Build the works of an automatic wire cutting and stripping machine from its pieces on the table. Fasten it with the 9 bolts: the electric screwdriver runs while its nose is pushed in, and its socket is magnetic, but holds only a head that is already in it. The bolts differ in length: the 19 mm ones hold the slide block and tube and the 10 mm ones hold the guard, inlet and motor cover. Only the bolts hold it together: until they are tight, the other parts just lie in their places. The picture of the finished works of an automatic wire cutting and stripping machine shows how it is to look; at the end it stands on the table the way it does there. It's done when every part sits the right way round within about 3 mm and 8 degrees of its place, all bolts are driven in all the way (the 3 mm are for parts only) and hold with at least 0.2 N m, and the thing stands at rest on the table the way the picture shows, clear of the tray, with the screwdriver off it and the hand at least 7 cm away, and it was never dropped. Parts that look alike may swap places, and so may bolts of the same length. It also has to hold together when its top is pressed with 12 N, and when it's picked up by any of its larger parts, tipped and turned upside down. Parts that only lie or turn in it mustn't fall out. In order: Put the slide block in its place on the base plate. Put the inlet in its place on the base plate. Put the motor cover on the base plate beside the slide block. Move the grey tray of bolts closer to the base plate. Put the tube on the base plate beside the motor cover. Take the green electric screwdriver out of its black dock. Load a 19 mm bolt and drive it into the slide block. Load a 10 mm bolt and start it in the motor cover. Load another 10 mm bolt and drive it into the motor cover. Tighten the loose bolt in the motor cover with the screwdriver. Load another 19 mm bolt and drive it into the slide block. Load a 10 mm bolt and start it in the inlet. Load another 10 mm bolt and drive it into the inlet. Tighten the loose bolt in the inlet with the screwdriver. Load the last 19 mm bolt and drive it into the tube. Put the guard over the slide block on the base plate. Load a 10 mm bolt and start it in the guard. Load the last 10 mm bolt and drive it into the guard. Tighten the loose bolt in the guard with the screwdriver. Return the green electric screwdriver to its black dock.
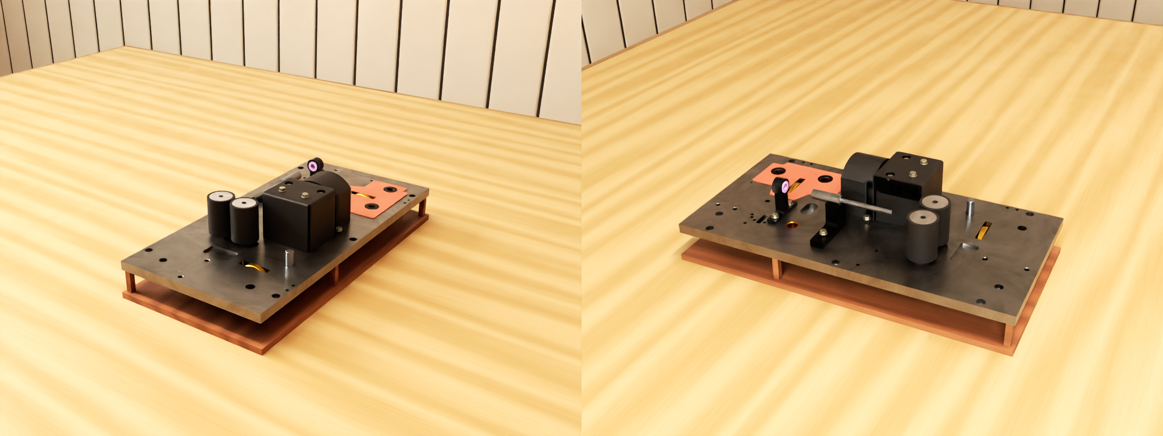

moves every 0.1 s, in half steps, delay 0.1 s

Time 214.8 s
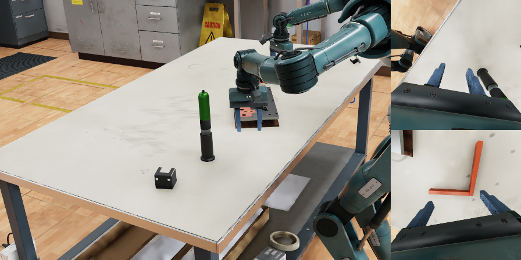C525 R584682775500600500456500590110e649604745 L532668597500600500400500504050e554599526

B500474500
B500472501
B500470501
B499468500
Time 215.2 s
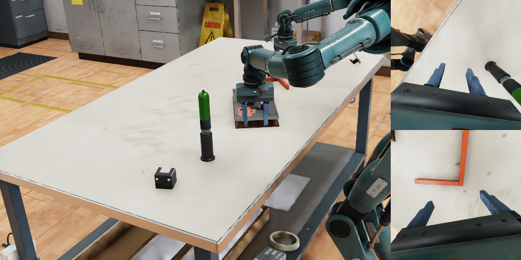C525 R590682784500600500456500590110e655604755 L538668606500600500400500504050e560599536

B499466500
B500465500
B500464500
B500463500
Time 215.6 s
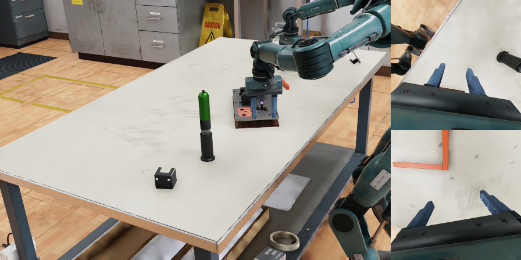C525 R599683799500600500456500590110e663604768 L547668621500600500400500504050e568599549

B500462500
B500462500
B500461501
B500460501
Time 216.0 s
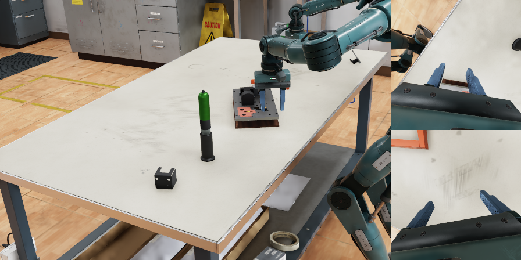C525 R607683811500600500456500590110e672604782 L555668634500600500400500504050e577599563

B500460500
B499461500
B499461500
B500462500
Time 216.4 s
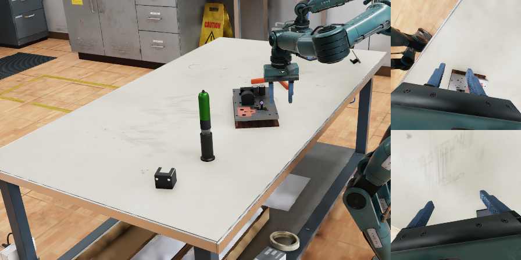C525 R617682828500600500456500590110e681604797 L566668650500600500400500504050e587599578

B500462500
B500463501
B500464501
B500466500
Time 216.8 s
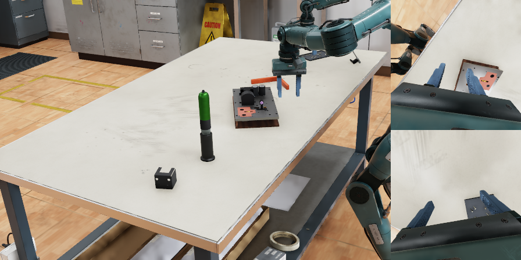C525 R624683840500600500455500589110e689604811 L573668662500600500400500504050e596599591

B500467500
B500469500
B500471500
B500473500
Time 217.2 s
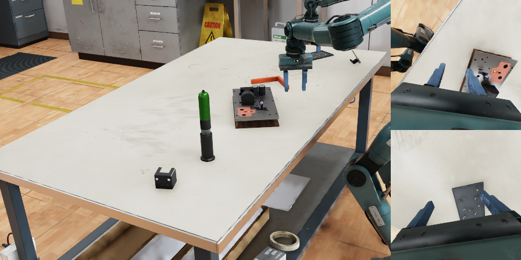C525 R632683853500600500455500590110e697604822 L581668675500600500400500504050e603599603

B500475500
B499477500
B499480500
B500482500
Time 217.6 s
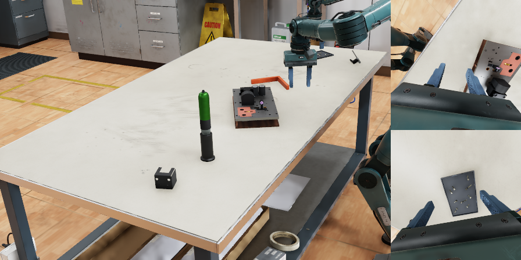C525 R637683861500600500455500590110e702604831 L586668683500600500400500504050e608599612

B500485500
B500488500
B500491500
B500493501
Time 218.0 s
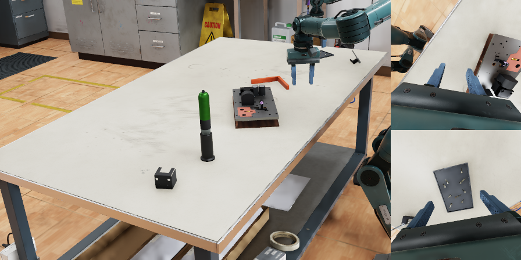C525 R640683865500600500455500590110e705604836 L589668687500600500400500504050e611599616

B500496501
hold
hold
hold
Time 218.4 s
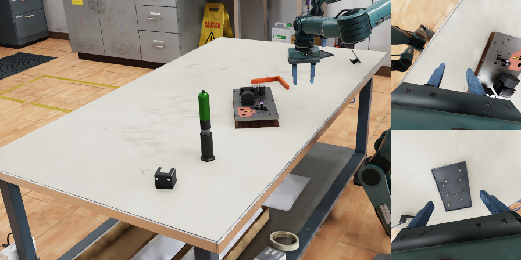C525 R640682865500600500455500589110e705604836 L589668687500600500400500504050e612599617

hold
hold
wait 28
R500514500
R501532498
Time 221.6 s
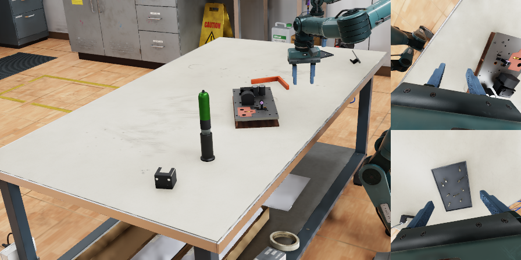C525 R640683865500600500455500589110e705605836 L589668687500600500400500504050e612599617

R504544498
R502548497
R502542497
R502530497
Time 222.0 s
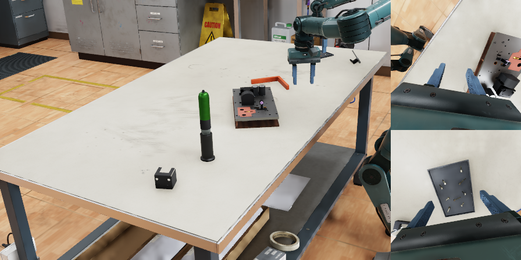C525 R640693865500600500455500589110e703610834 L589668687500600500400500504050e612599617

R501522498
R502518501
R500512500
hold
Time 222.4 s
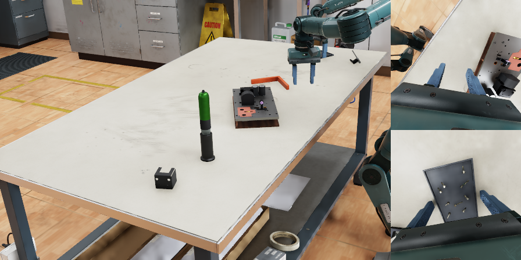C525 R641697865500600500455500589110e702612833 L589668687500600500400500504050e612599617

R500500500500502500500
R500500500500502500460
R500500500500500500460
R500500500500500500460
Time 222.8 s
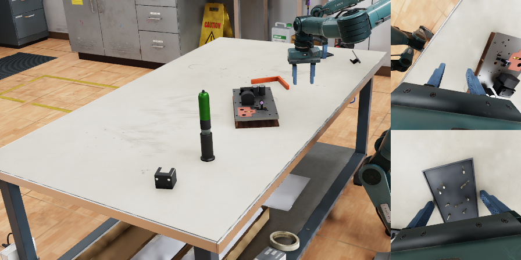C525 R641697865500600500456500590110e702612833 L589668687500600500400500504050e612599617

hold
hold
R500498500500500500460
R500500500500500500490
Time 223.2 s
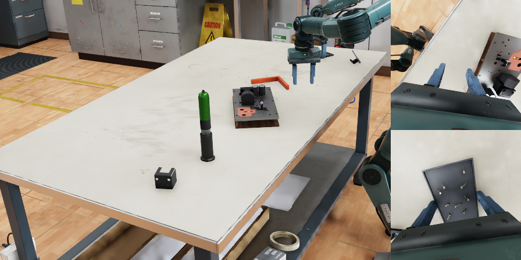C525 R641697865500600500456500590096e702612833 L589668687500600500400500504050e612599617

R500500500500500500490
R500500500500500500490
hold
hold
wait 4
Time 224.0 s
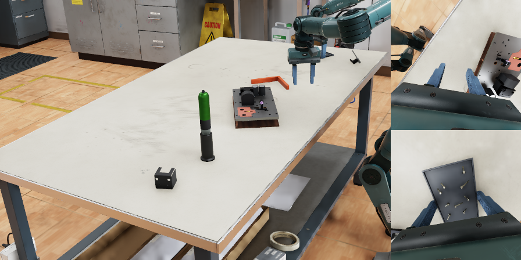C525 R641697865500600500456500590096e702612833 L589668687500600500400500504050e612599617

hold
hold
hold
hold
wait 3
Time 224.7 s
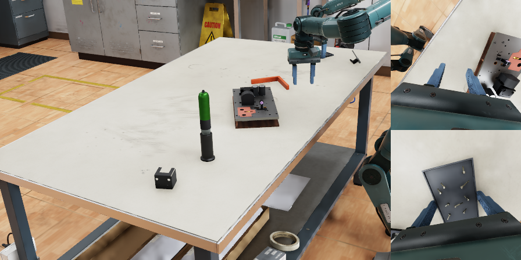C525 R641697865500600500456500590096e702612833 L589668687500600500400500504050e612599617

hold
hold
hold
hold
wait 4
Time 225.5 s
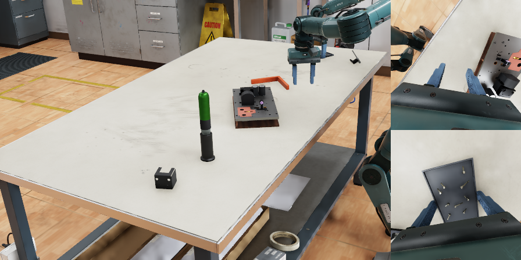C525 R641697864500600500456500590096e702612833 L589668687500600500400500504050e612599617

hold
hold
hold
hold
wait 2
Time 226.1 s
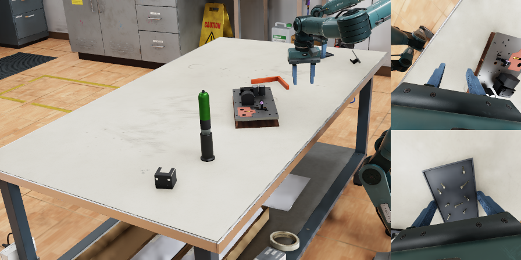C525 R641697864500600500456500590096e702612833 L589668687500600500400500504050e612599617

hold
hold
hold
hold
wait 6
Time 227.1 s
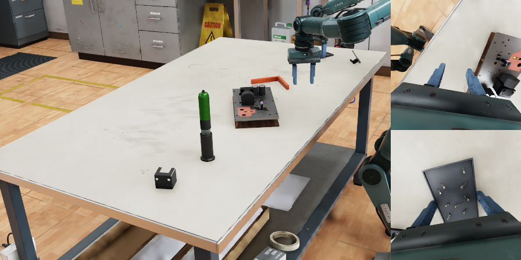C525 R641697864500600500456500590096e702612833 L589668687500600500400500504050e612599617

hold
hold
hold
hold
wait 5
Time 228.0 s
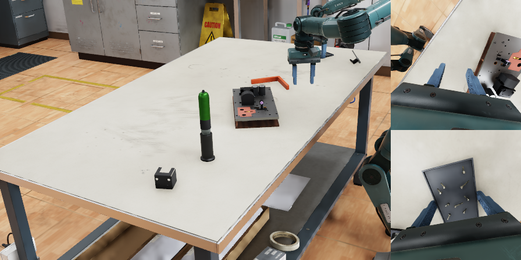C525 R641697864500600500456500590096e702612833 L589668687500600500400500504050e612599617

hold
R499498502
R499490502
R498478499
R495472481
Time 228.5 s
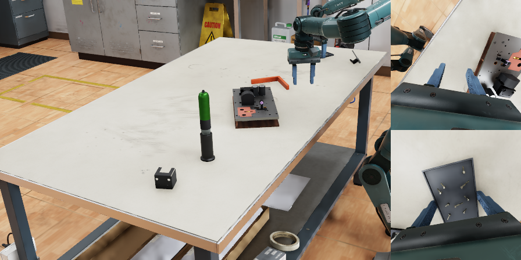C525 R641696865501600500456500590096e702611833 L589668688500600500400500504050e612599617

R493466459
R493476440
R493488432
R494496425
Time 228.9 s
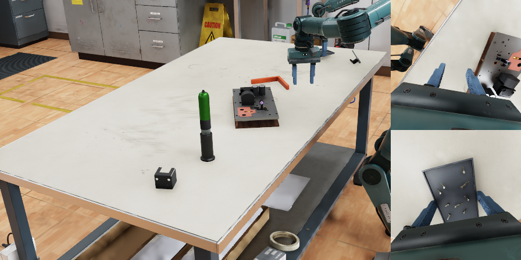C525 R639693853500600501456500590096e707608836 L589668687500600500400500504050e612599617

R492492429
R491490428
R490492425
R491494423
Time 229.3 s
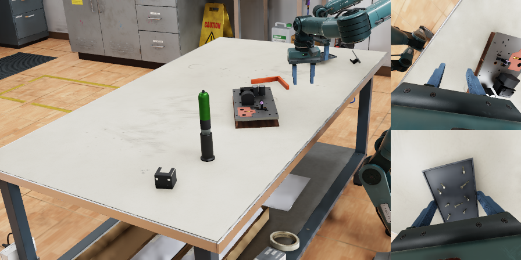C525 R637692835500600501456499590096e707608836 L589668687500600500400500504050e612599617

R492494422
R494494423
R495494424
R495496424
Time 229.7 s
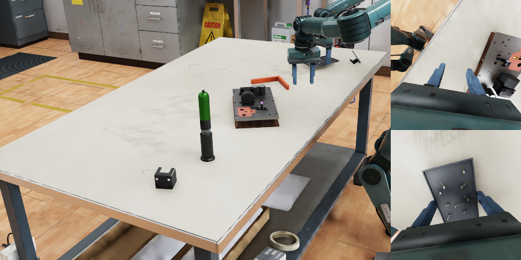C525 R636692818500600501456499590096e704609835 L589668687500600500400500504050e612599617

R493496427e475502491
R493494427
R493492427
R494494425
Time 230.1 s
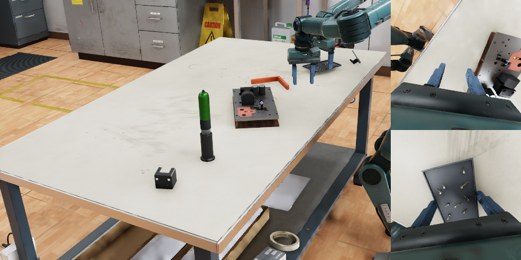C525 R635692804500600501456500590096e699611832 L589668687500600500400500504050e612599617

R496498426
R497500434
R494502446
R496500468
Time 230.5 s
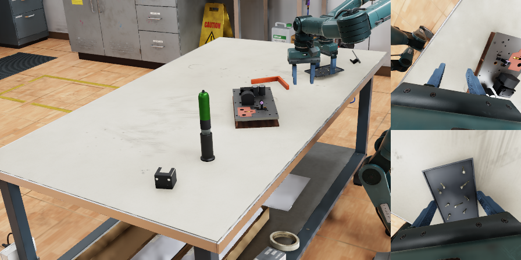C525 R634694789500600500456500590096e693613828 L589668687500600500400500504050e612599617

hold
R500494500
R500494500
hold
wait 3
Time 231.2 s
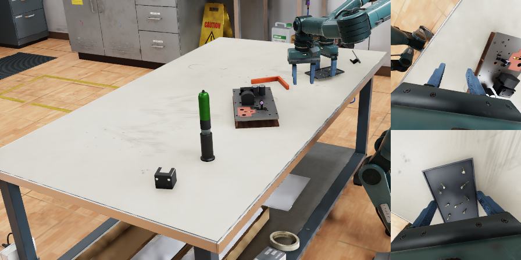C525 R634694789500600500456500590096e693614828 L589668687500600500400500504050e612599617

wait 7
R501500498
R499508497
R501510498
R500506500
R500502500
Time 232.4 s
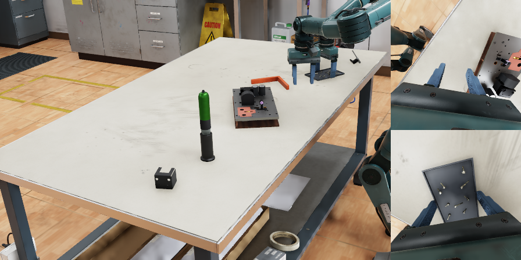C525 R634696788500600500456500590096e692615827 L589668687500600500400500504050e612599617

hold
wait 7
R500496500
hold
hold
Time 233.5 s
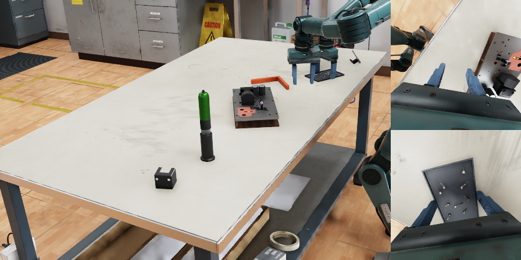C525 R634697789500600500456500590096e692616827 L589668687500600500400500504050e612599617

hold
hold
hold
hold
hold
hold
R500496500
R498498499
R498500499
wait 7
R500504500500500500514
hold
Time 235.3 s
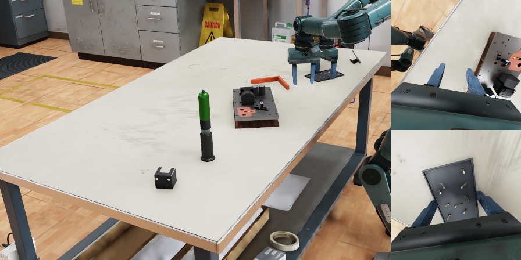C525 R634697788500600500456500590096e692616827 L589668687500600500400500504050e612599617

hold
hold
R501492498
R501476498
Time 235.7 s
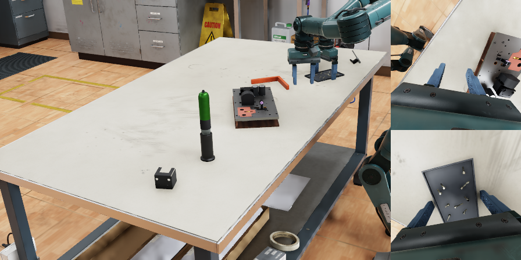C525 R634698788500600500456500590110e692616827 L589668687500600500400500504050e612599617

R499454497
R498434499
R500432500
R502446501e500468512
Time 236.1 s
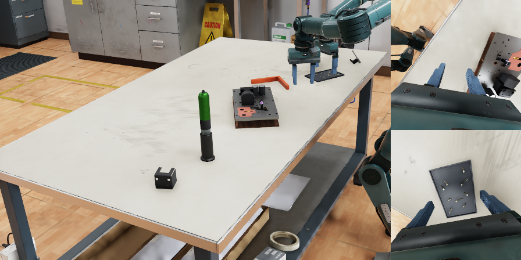C525 R633686788500600500456500590110e693610829 L589668687500600500400500504050e612599617

R502468501
R502486501
R500496500
hold
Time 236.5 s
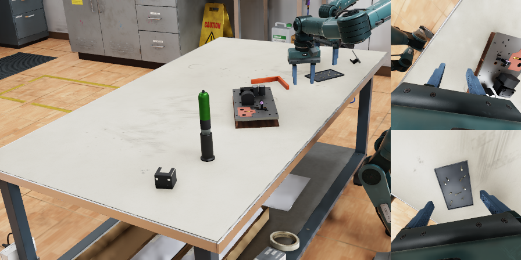C525 R634680788500600500456500590110e693607830 L589668687500600500400500504050e612599617

hold
hold
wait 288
R500500500500500500496
R510500510500502500500
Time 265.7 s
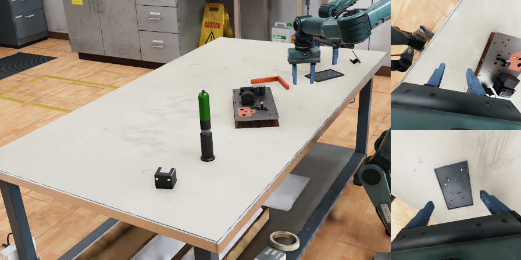C525 R634680788500600500456500590107e693607830 L589668687500600500400500504050e612599617

R525498528500506500492
R540496546499520502500
R552494558499538506494
R559492566498552508500
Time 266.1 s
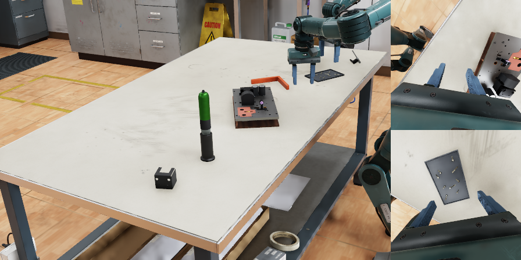C525 R643679799497600500476499597093e704606836 L589668687500600500400500504050e612599617

R562492572498560508495
R566494577495562509500
R568498578495564509495
R567498580493566508500
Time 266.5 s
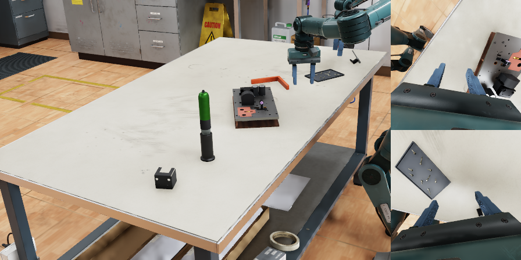C525 R656678814491600499517502598083e728603841 L589668687500600500400500504050e612599617

R566496582492566509495e600472498
R568496583491568508500
R569496581491568508495
R571496577488568509500
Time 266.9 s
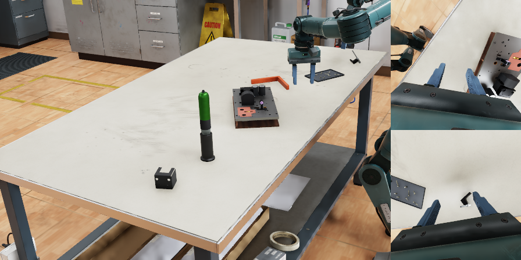C525 R671677831484599499563511577073e750597839 L589668687500600500400500504050e612599617

R567496575486568508496
R566496574486570508500
R567496575483570509495
R569498576482570508500
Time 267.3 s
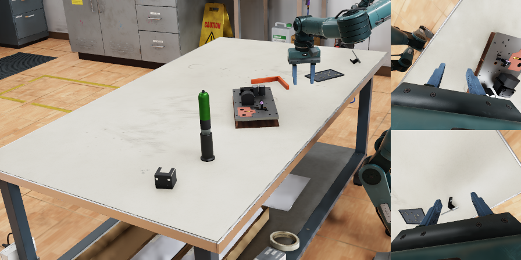C525 R685676848476597498592523533064e765591834 L589668687500600500400500504050e612599617

R569504576482570508495
R569506576481570510500
R571504577479570509495
R569502576476570509500
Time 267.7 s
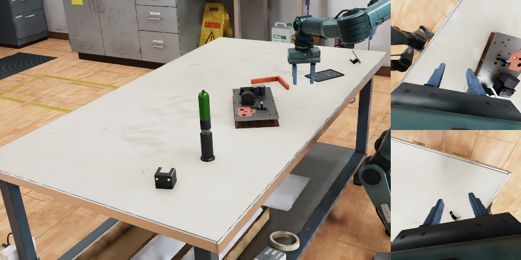C525 R701677865469595498593530477054e772587830 L589668687500600500400500504050e612599617

R564502573474570508494
R563504571473568507500
R562508568473568507494
R561512567472568509500
